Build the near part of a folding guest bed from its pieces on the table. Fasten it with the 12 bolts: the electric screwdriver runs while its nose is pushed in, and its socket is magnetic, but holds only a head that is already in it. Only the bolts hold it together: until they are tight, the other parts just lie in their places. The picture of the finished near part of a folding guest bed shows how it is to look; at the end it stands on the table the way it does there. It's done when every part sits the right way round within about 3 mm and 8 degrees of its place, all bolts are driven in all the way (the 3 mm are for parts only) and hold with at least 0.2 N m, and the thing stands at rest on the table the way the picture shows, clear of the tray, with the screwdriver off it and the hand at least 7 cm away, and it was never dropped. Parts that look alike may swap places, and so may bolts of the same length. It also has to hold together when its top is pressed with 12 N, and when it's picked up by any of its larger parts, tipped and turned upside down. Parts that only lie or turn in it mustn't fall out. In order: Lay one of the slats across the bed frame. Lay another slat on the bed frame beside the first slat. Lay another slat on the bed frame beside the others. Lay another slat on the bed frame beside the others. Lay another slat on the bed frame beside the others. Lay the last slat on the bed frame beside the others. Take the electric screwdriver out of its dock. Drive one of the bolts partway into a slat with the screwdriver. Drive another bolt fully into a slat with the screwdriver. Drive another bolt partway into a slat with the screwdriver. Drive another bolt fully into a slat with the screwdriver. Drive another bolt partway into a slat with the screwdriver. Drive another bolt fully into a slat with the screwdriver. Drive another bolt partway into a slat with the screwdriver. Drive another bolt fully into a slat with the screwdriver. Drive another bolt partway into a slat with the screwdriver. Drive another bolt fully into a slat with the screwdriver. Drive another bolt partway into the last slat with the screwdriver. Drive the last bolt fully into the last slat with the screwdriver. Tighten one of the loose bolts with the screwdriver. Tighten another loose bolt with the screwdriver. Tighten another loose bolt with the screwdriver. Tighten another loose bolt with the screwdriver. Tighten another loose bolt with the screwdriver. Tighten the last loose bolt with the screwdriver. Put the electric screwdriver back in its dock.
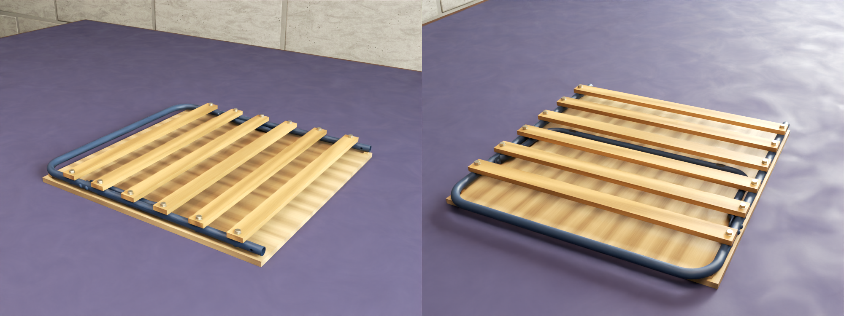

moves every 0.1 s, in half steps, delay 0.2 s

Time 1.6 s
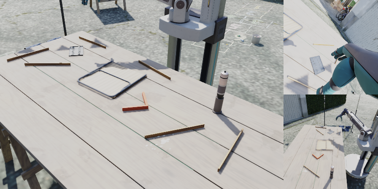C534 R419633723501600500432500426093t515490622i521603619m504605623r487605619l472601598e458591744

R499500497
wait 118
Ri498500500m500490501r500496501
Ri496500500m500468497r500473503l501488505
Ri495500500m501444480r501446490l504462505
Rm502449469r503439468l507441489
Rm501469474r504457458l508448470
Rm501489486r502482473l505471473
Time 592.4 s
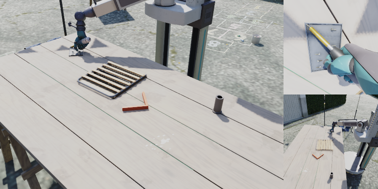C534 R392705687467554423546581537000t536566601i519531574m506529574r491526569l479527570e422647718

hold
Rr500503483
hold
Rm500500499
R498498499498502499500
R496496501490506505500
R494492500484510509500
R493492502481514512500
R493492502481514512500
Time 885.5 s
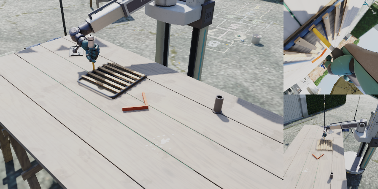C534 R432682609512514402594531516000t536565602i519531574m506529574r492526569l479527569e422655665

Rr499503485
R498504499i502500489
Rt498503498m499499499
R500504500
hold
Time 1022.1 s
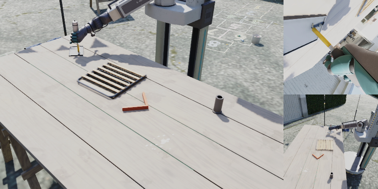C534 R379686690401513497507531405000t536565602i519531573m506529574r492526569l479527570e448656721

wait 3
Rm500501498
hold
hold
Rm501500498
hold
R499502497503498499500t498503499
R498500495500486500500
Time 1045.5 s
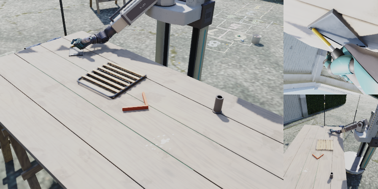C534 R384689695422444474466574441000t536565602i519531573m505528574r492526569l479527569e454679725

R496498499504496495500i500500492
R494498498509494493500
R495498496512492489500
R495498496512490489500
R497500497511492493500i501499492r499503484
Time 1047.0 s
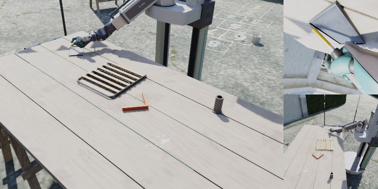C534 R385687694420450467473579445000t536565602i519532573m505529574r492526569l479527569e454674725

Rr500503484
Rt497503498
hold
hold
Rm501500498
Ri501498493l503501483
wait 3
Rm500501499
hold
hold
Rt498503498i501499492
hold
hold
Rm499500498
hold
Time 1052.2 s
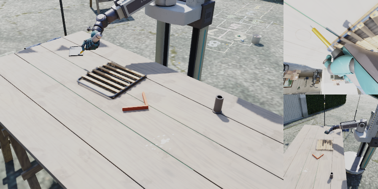C534 R417673630440495420534588468000t536566601i519531574m506529574r492526569l479527570e460642690

R579490432509476480500t498503499
R581492437511474481500
R579496436511474481500
R574496428511474481500
R566496419511474481500
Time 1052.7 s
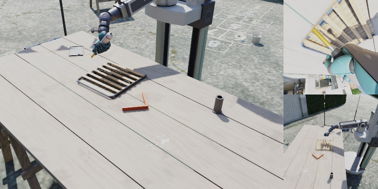C534 R439672612458510410553583485000t536565602i519531574m505529574r492526569l479527570e466635676

R561498415512474479500m501500499
R557498414512474479500
R556500411512474479500
R557502410511474481500
R557504410511474481500t497503498
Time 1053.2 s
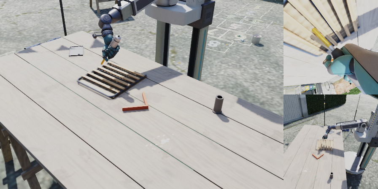C534 R457672591481524405567574505000t536565602i519531574m506529574r492526569l479527570e467631656

R559506410512474479500r499503484
R559508410512474479500
R556510411512472479500
R555514413511472481500t498503499
R551516418510476482500i500500492
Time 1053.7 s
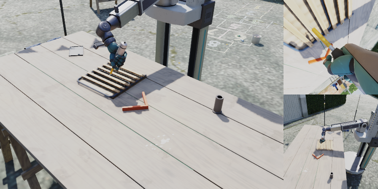C534 R473674567507534406575560528000t536566601i519531574m506529574r491526569l479527570e465632629

R545518431510480484500
R532518450506484487500r500503484
R517522474m499501499
R505522491503496497500i501499492
R500516500
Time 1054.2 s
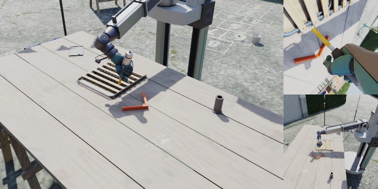C534 R485679550529538412576547545000t536565602i519532574m506529574r492526569l479527570e465638603

R497510501m500500499
hold
hold
hold
hold
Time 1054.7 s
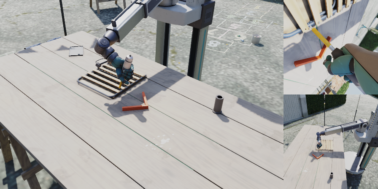C534 R486683549530539413576546546000t536565602i519532574m505529574r492526569l479527570e464642601

Rm501500499
R499496502501500503500
Rm501499499
Rt499503498i502499492
R497498501
Rm500500499
hold
Ri501499492m499500499
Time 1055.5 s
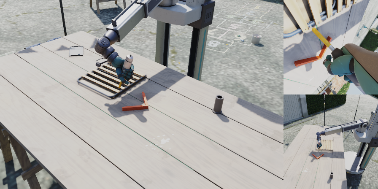C534 R486683549529539413575547546000t537565601i520531574m506528574r492526569l480527570e465642601

hold
hold
Rl503500483
Ri500499492
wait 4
R498498499
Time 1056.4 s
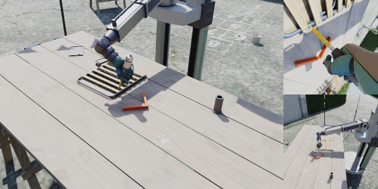C534 R486683549529539413575547546000t536565601i519532574m505529574r492526569l479527570e465642601

R496498492m501501499
R494500487
R494500487
R495502490
R496504494t498503499m500500498
R499504497
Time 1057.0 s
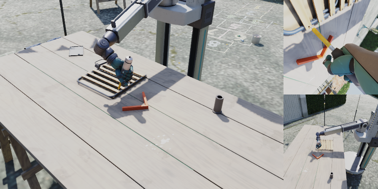C534 R485684547529539413575547546000t536565601i519532574m506529574r492526569l479527570e464642599

R499502502
R501498503
R500498500m499500499
R499498497
R499498497
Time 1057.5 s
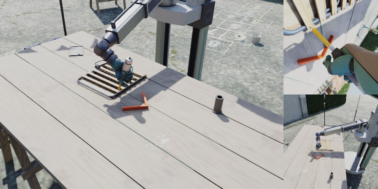C534 R485685546529539413575547546000t536565602i519532574m506529574r492526569l479527570e464643598

R498498499500500500500
R497498501499500497500
R496496505498500495500
R494492506494500492500
R490490509493500489500m501499499
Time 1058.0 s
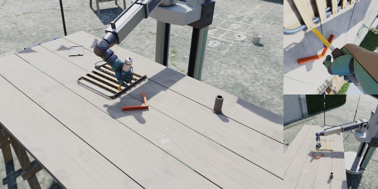C534 R485685546530538413576546546000t536565602i519532574m505529574r492526569l479527570e464644597

R486490510493500485500
R484490509491500484500
R482490509491500484500
R482490511491500484500t497503498
R482490511491500484500
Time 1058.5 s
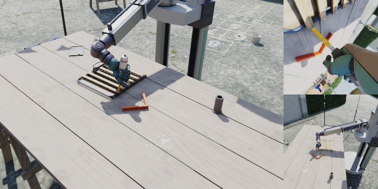C534 R483682547533528410581541542000t536565602i519532574m506528574r492526569l479527570e459647601

R481490512491500484500m500500498l504501483
R481492512491500484500
R486494510492500487500i501499492
R492496506
hold
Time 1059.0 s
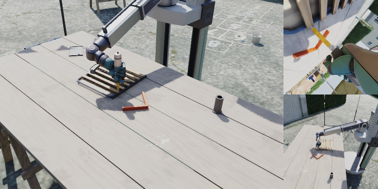C534 R478680550536514408586532539000t536565601i519532574m506529574r492526569l480527570e452653605

Rm499501499
hold
Rl503500483
hold
R498498499
R496500499t498503499
R497502497
R499504497m501500499
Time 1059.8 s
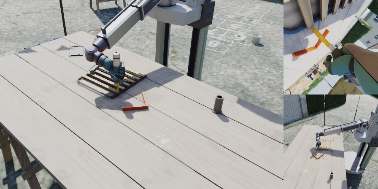C534 R478680550536512408587531538000t536565601i519532574m505529574r492526569l479527570e450654606

R503502503
R504500508
R501500504t499503498
R497500497
R494500494m500499498
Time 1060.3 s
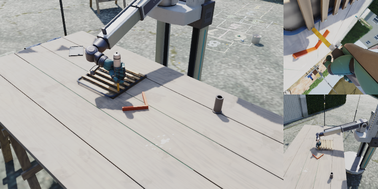C534 R478681550536513408587531538000t536565602i519532574m506529574r492526569l479527570e451655605

R494500492i502499492
R497500497l503500484
R501500504m500500499
R499500508
R497500508
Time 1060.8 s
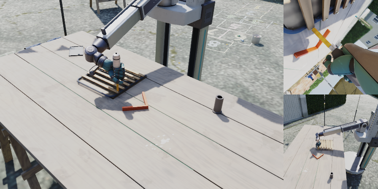C534 R477681549536513408587531539000t537565602i520531574m506528574r492526569l479527570e450655604

Ri501499491
R499498497
R501498496
R502498494i500499492
R501498498m499500499
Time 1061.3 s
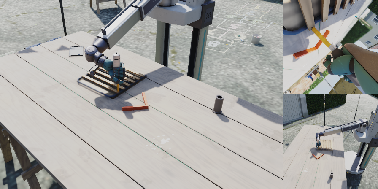C534 R478681550536513408587531539000t537565602i520531573m506529574r492526569l479527570e450655605

R497498501
R494498504l503500483
R492498504
hold
R500498500t498503499
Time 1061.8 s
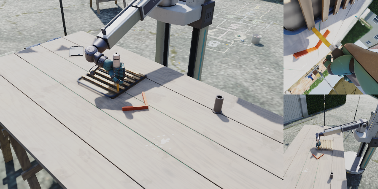C534 R477681550536513408587531539000t537565602i519531573m505529574r492526569l479527570e450655605

R504498499m501500499
R504498499
hold
R496498501
R494498500
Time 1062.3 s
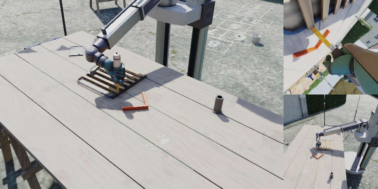C534 R478681550536513408587531538000t537565602i519531573m506529574r492526569l479527570e451655605

R494498498m500501499
hold
R499498502
R501498503t497503498
R502500505l504501483
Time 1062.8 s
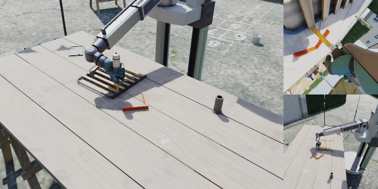C534 R477681549536513408587531538000t537565602i519531573m506529574r492526569l479527570e450655605

R501500503
R498500499
Rm500500499l503500483
Rl504500483
Rl503500483
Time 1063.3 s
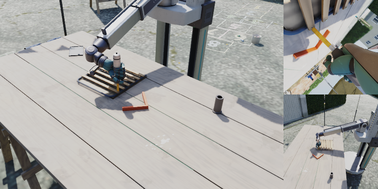C534 R478681550536513408587531539000t536565602i519531573m506529574r492526569l480527570e451655605

Rm499499499
hold
hold
hold
R498498499
Ri501499492m501500498
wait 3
R498500499
R498502499t498503498
R500504500
hold
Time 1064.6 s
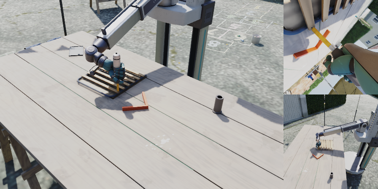C534 R478681550536513408587531539000t536565602i519531573m506529574r492526569l479527570e450655605

Rt499503499
R498504499
Rm500501499
hold
hold
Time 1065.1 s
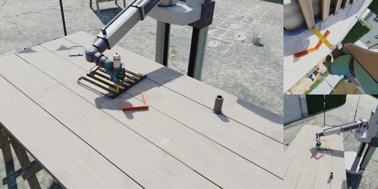C534 R478681549536514408587531539000t536565602i519531573m506529574r492526569l479527570e451655605

R500504500
hold
R498504499
R498504499t498504498
hold
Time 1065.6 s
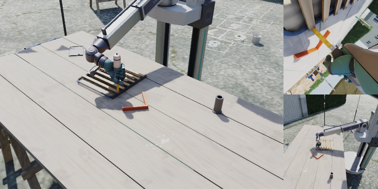C534 R478682550536514408587531539000t536565602i519531573m506529574r492526569l479527570e451655605

Ri502499493m499500499
R497504501
hold
R498504499m500499499
Ri501499493
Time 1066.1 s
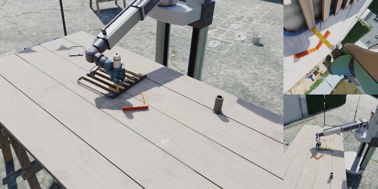C534 R478682550536514408587531539000t536565602i519531574m505529574r492526569l479527570e451655605

hold
R500506500m501500498
hold
R497504501
hold
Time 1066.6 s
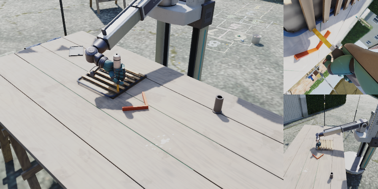C534 R478682549536514408587531539000t536565602i519531574m505528574r492526569l479527570e451656605

Ri500499492
hold
hold
hold
hold
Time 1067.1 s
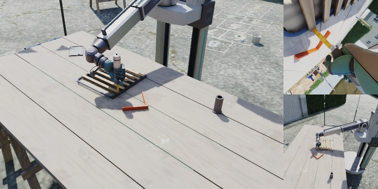C534 R478682550536514408587531539000t536565602i519532574m506529574r492526569l479527570e451656605

hold
Rm500501499
hold
R497500501
R499498502500500500500
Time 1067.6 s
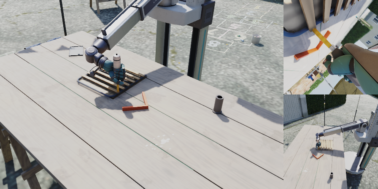C534 R478682550536514408587531539000t536565602i519532574m506529574r492526569l479527570e451656605

R507502498506500508500
R515506493512500519500
R518508489516500527500
R519506488518500527500i501498492m499500499
R518506489518500527500
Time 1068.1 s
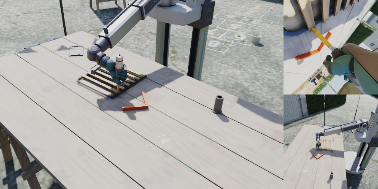C534 R480683548535522409583537541000t536565602i519532574m506529574r492526569l479527570e453653603

R520504490517500529500
R520506490519500530500
R518512491518500527500l504501483
R508508494511500517500m501499499
hold
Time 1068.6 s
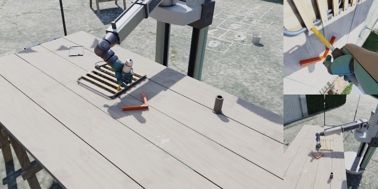C534 R485687545527544414572550548000t536565602i519531574m505529574r492526569l479527570e465644597

Rt497503498
R499498502
hold
Ri501499491l503500484
Rm500500498
hold
hold
Rt498503498m500501499
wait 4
Rt498503499
hold
Rm499500498l503500484
hold
hold
Rt499503499
hold
hold
Rm501500499
hold
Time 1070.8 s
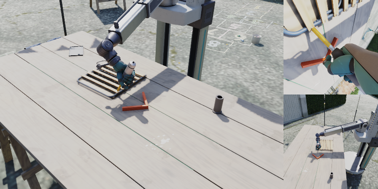C534 R486688545525547415570552549000t536565602i519531574m506528574r492526569l479527570e468642595

hold
hold
Rt498504498
hold
Rm500499498
Rt498504497
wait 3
R497496501
R497482503
R495466507m499500499
R480456527499506497500t498503499
R460456550497512497500
R444460570495516496500i501500490
R439468578493518495500m500501499
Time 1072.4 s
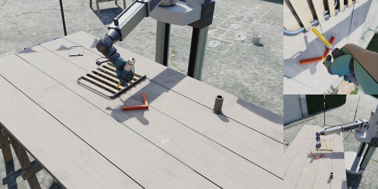C534 R484683547523547415571552548000t536566601i519531574m505528574r492526569l479527570e467637597

R438476582493518495500
R435480583493518495500
R435482583493518495500m501500498
R435486583493518495500l504500483
R436488582493518495500
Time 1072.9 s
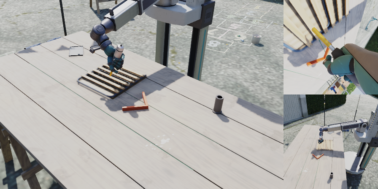C534 R469675566511540409579552533000t536565602i519532573m505529574r492526569l479527570e458633622

R436488582493518495500i501499491
R436490582493518495500
R438494582493518495500
R438496582495518496500l503500483
R439498585495518496500
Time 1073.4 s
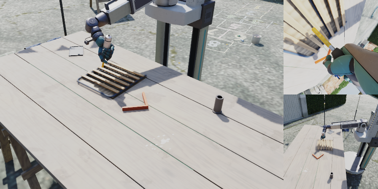C534 R452672588497532405585550515000t536565602i519532573m506529574r492526569l480527570e449633647

R439498585496518494500
R437500584494518494500
R437502584493518495500
R437506584495518496500
R440508583495518496500
